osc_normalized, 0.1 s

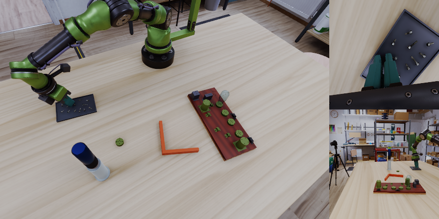R 93 -468 18, -14 20 -97, 82 57 0, 9. Camera 622 -380 588, -45 34 -83, 52 85 7

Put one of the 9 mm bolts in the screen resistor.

[0.000, 0.000, 0.000, 0.000, 0.000, 0.000, 0.99]
